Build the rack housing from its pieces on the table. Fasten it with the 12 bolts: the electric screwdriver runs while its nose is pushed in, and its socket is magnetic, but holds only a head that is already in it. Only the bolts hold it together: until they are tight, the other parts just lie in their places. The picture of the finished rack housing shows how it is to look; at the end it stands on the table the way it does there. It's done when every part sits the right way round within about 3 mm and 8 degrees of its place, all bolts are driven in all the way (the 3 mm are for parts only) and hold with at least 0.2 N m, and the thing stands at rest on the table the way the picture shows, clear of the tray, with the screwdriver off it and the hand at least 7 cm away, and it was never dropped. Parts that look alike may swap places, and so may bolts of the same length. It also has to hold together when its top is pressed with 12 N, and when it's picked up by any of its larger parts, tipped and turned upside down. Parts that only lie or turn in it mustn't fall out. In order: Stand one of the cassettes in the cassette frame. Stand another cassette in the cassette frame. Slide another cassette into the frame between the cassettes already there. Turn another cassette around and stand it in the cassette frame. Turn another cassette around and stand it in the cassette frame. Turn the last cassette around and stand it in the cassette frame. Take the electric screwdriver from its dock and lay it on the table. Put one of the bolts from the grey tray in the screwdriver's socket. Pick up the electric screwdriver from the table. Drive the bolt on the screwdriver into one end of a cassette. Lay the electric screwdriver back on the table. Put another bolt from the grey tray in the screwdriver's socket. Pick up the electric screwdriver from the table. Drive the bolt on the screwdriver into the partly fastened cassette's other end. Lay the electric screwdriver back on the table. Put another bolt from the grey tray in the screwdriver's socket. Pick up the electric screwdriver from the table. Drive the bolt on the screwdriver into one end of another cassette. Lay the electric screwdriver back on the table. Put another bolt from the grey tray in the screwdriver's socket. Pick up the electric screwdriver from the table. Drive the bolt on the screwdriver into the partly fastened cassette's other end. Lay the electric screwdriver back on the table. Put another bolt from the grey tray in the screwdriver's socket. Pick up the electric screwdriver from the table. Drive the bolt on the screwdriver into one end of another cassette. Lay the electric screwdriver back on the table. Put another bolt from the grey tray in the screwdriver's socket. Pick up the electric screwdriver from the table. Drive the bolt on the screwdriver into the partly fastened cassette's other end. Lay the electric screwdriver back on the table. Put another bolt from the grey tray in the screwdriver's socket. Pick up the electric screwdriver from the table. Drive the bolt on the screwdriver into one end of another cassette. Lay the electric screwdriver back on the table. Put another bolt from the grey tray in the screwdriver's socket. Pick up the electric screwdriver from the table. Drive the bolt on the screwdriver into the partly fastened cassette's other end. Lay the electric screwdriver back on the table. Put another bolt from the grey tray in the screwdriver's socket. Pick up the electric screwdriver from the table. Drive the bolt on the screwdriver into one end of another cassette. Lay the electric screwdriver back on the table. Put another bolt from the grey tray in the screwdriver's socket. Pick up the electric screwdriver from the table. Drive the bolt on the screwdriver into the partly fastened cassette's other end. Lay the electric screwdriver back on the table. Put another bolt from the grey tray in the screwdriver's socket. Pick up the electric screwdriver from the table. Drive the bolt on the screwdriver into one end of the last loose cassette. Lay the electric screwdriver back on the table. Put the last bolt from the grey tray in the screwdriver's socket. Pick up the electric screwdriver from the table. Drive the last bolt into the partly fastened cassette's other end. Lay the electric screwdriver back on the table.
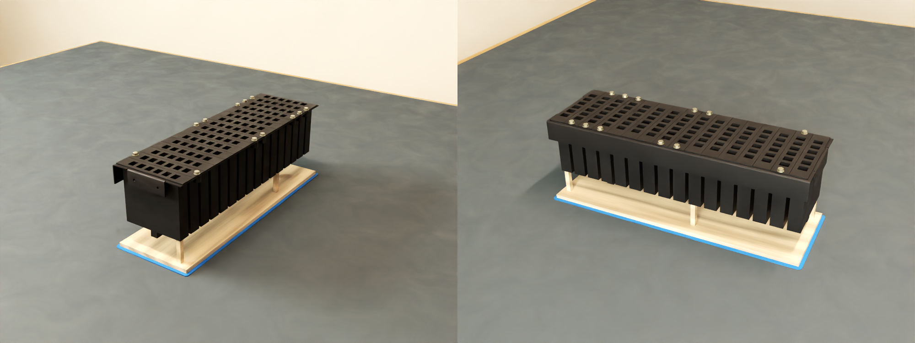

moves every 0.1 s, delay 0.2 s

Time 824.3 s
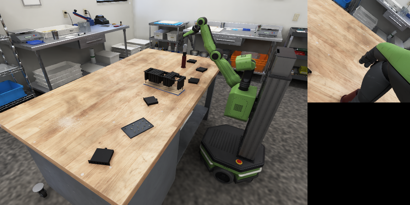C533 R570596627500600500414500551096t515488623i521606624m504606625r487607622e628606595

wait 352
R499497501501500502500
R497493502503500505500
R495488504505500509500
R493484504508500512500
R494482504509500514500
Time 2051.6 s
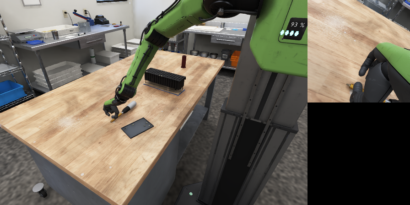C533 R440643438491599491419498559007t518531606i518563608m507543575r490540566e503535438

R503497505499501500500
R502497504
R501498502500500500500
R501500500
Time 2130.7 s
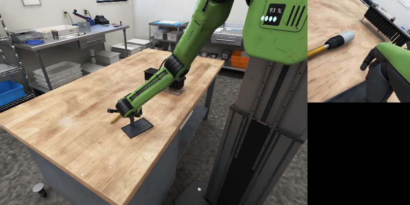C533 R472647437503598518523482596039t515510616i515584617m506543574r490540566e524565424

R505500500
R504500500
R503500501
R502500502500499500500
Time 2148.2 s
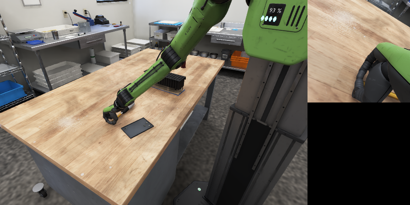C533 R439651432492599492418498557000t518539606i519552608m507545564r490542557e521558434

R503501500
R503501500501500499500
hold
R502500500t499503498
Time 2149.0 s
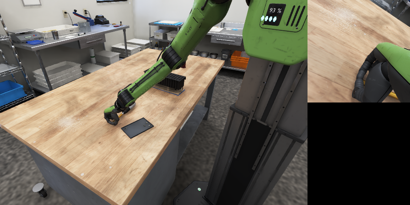C533 R441652432495600494418499557000t518539606i519552608m507545564r490542557e522559434

R499500501502500499500
hold
R499499501
R499499502
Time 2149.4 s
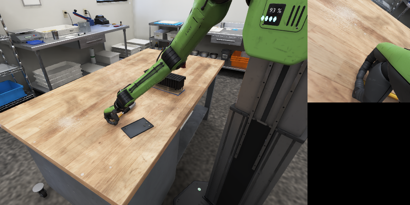C533 R441652432497600497417499556000t517539606i519552608m507545564r490542557e521559433

R499499502499500501500
R499499502498500502500
R499499502498501502500
R499500502498501502500
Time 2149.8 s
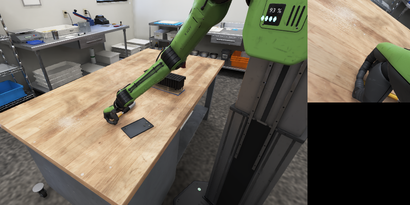C533 R440651433496600497418499557000t517539606i519552608m507545564r490542557e521559433

R499501502t500503499
R499501502499500501500
R499500502
R499500501501500500500
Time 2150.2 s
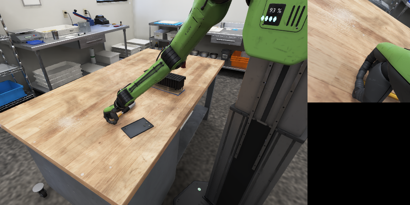C533 R440651434494600494418498557000t517539606i519552608m507545564r490542557e521558433

R499500501502500499500
R500500500502500499500
R501499499502500499500
R502499499501500499500
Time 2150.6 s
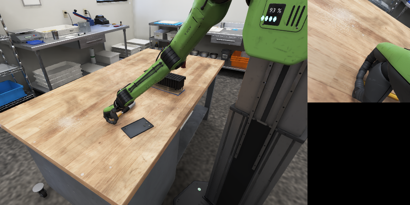C533 R439652434494600495418498557000t517539606i519552608m507545564r490542557e520559433

hold
R500500498499500501500
R498500497
R497500496499500501500
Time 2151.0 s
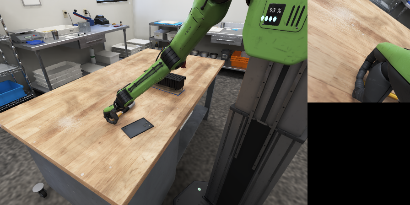C533 R440652434496600497418498557000t517539606i519552608m507545564r490542557e520559433

R497500495
R498500496t501503499i501496498
Rt501503499
R501500500
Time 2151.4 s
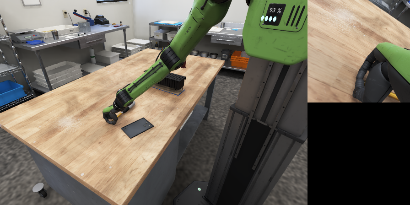C533 R439652433495600495418498557000t517540606i519551607m507545564r490542557e520559432

hold
Rt501504498i500497498
hold
R500499500t501503498
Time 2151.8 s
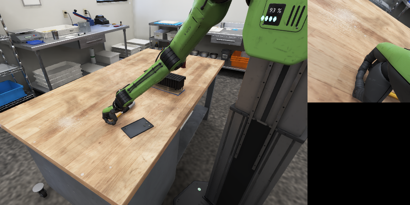C533 R439652432495600495418498557000t517540606i520550608m507545564r490542557e520559432

R500496500500500501500t501500499i500502499m500499503r500499502
R500493501t501494502i499508500m500498507r500499505
R501490503499500502500t500491502i498512501m499499509r500500507
R502488506499500503500r500499506
R505488507499500502500t500496499i499505500m500500502r500499504
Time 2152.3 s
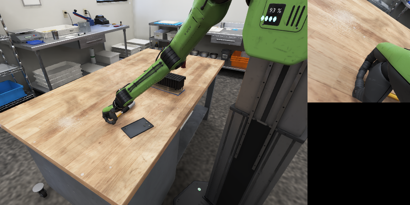C533 R439650433494600495418498557000t518539606i519553607m507544567r490541560e520558433

R506490507499499502500t500499499m500500501
R506492508m500500501
R506494509499499501500
R506494508
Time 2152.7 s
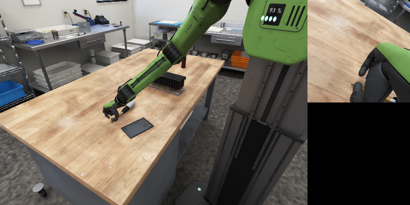C533 R440645435490599494418496557007t518531606i518563608m506543573r490540566e523554440

R506495507
R504496505500499500500
R503497504
hold
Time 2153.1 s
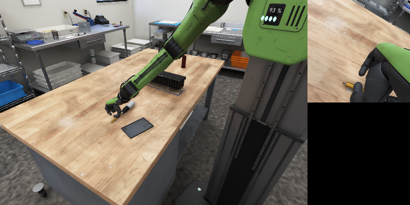C533 R443643439489599493417495556007t518531606i518563608m506543574r490540566e525550445

R500499500499500500500
hold
R501500500500500500500
hold
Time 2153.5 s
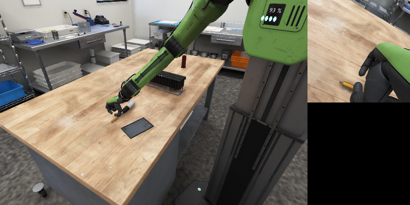C533 R443642440489599492417495555007t518531606i518563608m506543574r490540566e525549446

hold
R500500500
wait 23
Ri500500501
Rt500496505i499506508m500500506
Rt500483515i500519516m499505524
Rt499467517i502533515m498530544
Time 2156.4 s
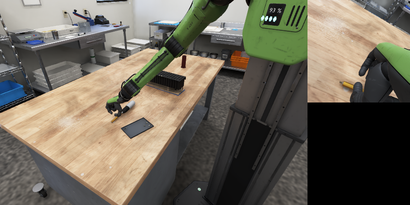C533 R443642440489599492417495555007t518531607i518563609m506543574r490540566e525549447

Rt500468512i503531508m500552542
Rt499474502i506521500m501552524
Rt498487498i505509498m502535506
Rm501516500
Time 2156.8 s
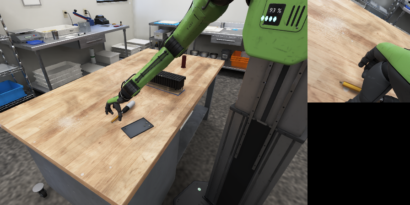C533 R443642440489599492417495555079t517497625i519600626m505581624r490540566e525549447

hold
hold
Rm500501500
hold
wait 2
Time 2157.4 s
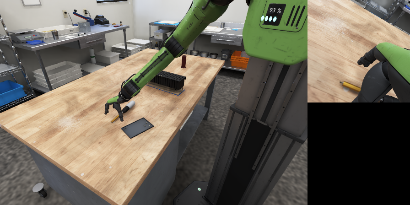C533 R443642440489599492417495555096t515488623i523601626m506606625r490540566e525549447

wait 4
Rt500502501i500502500m500499500
R499496504499499501500t500514502i500494500m500491500
R498490511498498503500t500516501i500490500m500488500
R497483515495496504500t500513500i500489499m500488500
R497477516493493504500t500509499i500490499m500488500
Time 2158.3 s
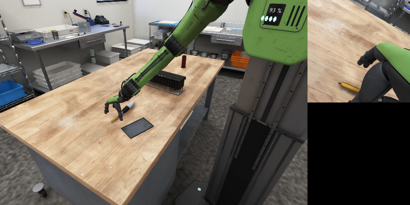C533 R443641441488599491416495555088t515496625i523598626m506601625r490540566e525548447

R499477512492492502500t500506500i500489500m500488500
R501480506492492500500t500508500i500494500m500489500
R502486502493494499500i500495500m500495500
R503490501495496499500t500502500i500499500m500499500
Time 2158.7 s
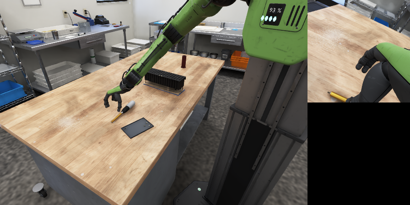C533 R442632446485597480412496547061t515509624i523583625m506585625r490540566e523536456

R503495500497498499500t500506500i500496500m500498500r500500498
Rt500507500i500496500m500497500r500500497
Ri500496500m500496500r500500497
R500499500t500497500i501502500m501500500r500500502
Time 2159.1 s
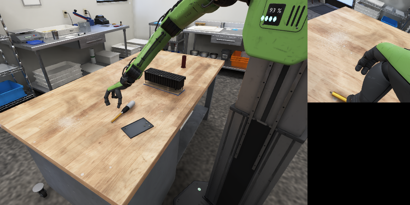C533 R443628446488595473409500542051t515515624i523580625m506581625r490540565e521529459

Rm500501500
hold
Ri500501500 B500500497
R502500506500501499500 B500500484
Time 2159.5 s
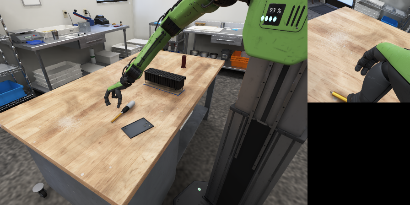C533 R443628446488595473409500542050t515515624i524580625m506580625r490540566e521528460

R507502518500503498500 B500500466
R513504529500506497500 B500500452
R515504529500506497500 B500500451
B500500461
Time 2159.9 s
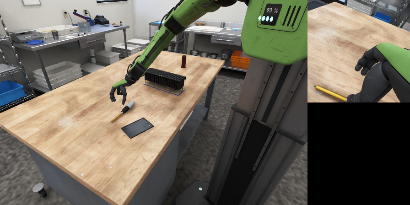C533 R451629460487596474414502551052t515514624i524580625m506580625r490540566e525527463

R497499495500499500500 B500500479
R486496478501496502500
R482496472501494503500
R487497479501495502500
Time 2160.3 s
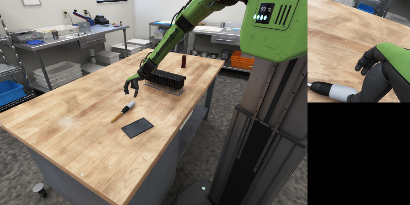C533 R463629477485596475421503561052t515514624i524580625m506580625r490540566e538527471

R494498489
R498499496500499501500
hold
hold
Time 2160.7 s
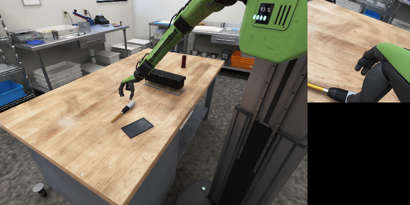C533 R458628469484596476417500556052t515514624i524580625m506580625r490540566e536528469

hold
hold
hold
hold
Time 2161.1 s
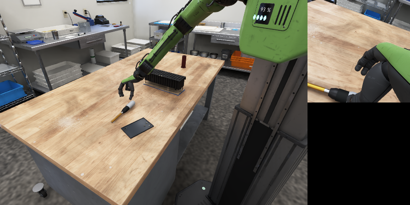C533 R458628468484596475417500556052t515514624i524580625m506580625r490540566e536528469

hold
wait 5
R500500500
R501503502499499500500
R502506503498498501500
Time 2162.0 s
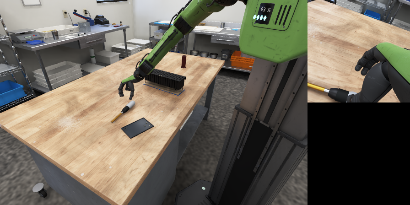C533 R458628469484596475417500556052t515514624i524580625m506580625r490540566e536528469

R504510505496497502500
R505513505495496503500
R505512504496496503500
R505510502497497503500
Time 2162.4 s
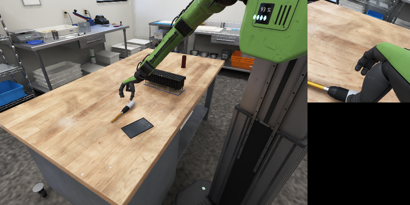C533 R459630470483594472415501553052t515514624i524580625m506580625r490540566e538532468

R504508501498497502500
R503506499498498502500
hold
hold
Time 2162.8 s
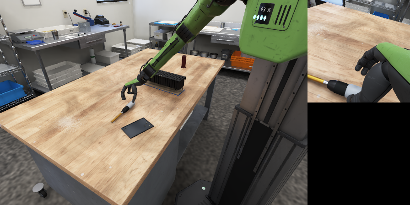C533 R461635471481592466413500549052t515514624i524580625m506580625r490540566e540538465

hold
hold
hold
hold
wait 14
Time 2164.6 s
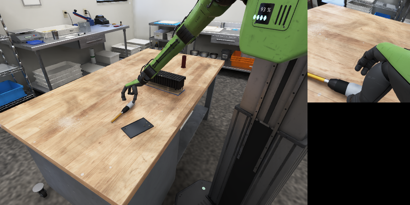C533 R461636470480592465412500548052t515514624i524580625m506580625r490540566e540539464

hold
R500500500
R500504501
R501509500500500501500
R501514499501501502500
R499518499501501503500
R500518499501501503500
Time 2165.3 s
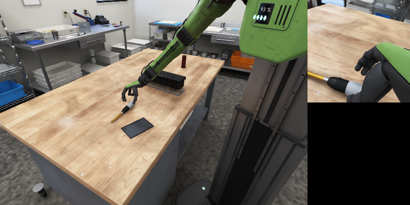C533 R461638471479591465412498548052t515514624i524580625m506580625r490540566e540541463

R500516499501501502500
R500512499
R500508499501501501500
R500504499
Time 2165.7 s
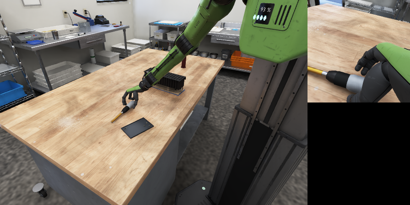C533 R461645470475591467413494550052t515514624i524580625m506580625r490540566e539549456

hold
hold
hold
hold
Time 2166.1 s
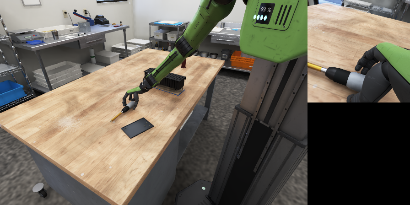C533 R461647471475591468414494550052t515514624i524580625m506580625r490540566e538551453

Rt500505500i500495500m500495500
hold
Rt500505500i500495500m500495500
Rt500504500i500495500m500495500
Rt500504500i500495500m500495500
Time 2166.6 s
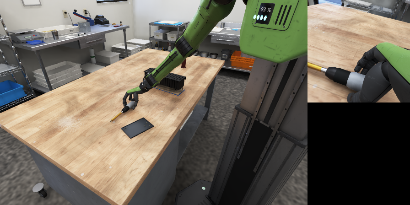C533 R461647471475591468414494550043t515518624i524576625m506576625r490540566e538551453

Rt500504500i500495500m500495500
Rt500504500i500495500m500495500
Rt500504500i499500500m500495500
Rt500504500i500501500m500500499
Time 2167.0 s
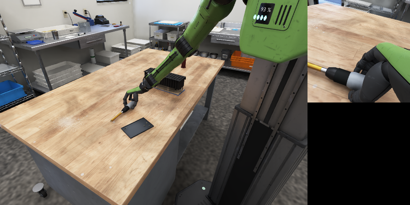C533 R461647471475591468414494550034t515522624i524571625m506570626r490540565e538551453

Rt500501499i500498499m500498499
Rt500505499i500495500m500496499r500500499
Rt500509498i499493499m500493498r500500497
Rt500510498i499494499
Rr500500497
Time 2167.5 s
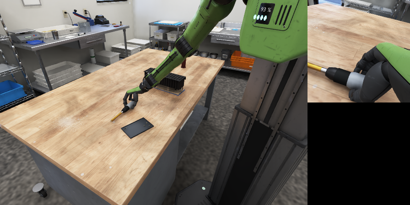C533 R461647471475591468414494550031t515524624i524570625m506569625r490540565e538551453

Rt501511498r500500497
Rm500496499
Rt502511498r500500497
Rt502513497i500495499m500495499
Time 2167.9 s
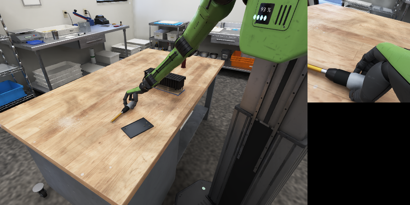C533 R461647470475591468414494550029t515524624i523569625m506567625r490541561e538551453

Rt503520495i499491498m500492498r500501497
Rm500491497
Rt502520495i499490498m500490497
Rr500501499
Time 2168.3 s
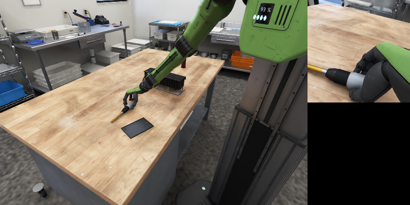C533 R461647470475591468414494550028t515525624i524569625m506567625r490541558e538551453

Ri499489497
Rm499490497
hold
hold
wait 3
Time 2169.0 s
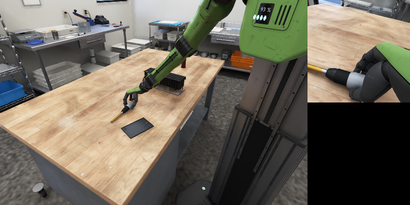C533 R461647470475591468414494550028t515525624i524569625m506567625r490543556e538551453

Rt503520494
hold
hold
hold
hold
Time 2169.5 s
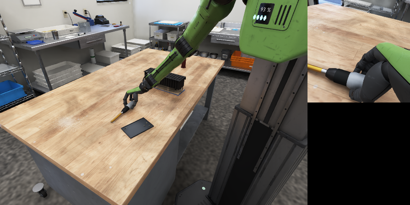C533 R461647470475591468414494550028t515525624i524569625m506567625r490543556e538551453

hold
hold
hold
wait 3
Rm500491497
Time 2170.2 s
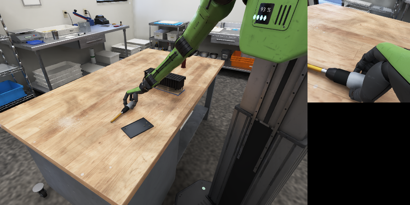C533 R461647470475591468414494550028t516525624i524569625m506567625r490543556e538551453

hold
hold
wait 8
R500497500
R500490501499499499500
